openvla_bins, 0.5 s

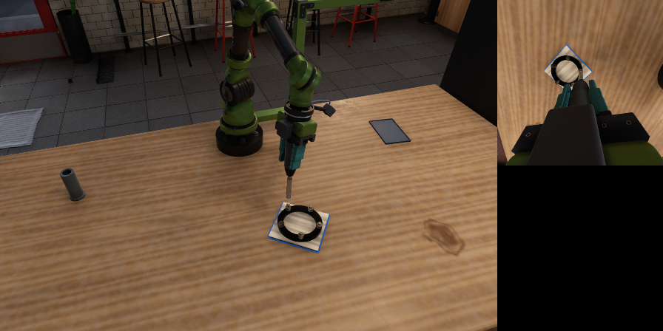R 105 -14 916, -9 83 54, -56 -49 67, 34. Camera 782, -2 -76 -65

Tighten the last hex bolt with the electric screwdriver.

129 138 135 128 128 128 0
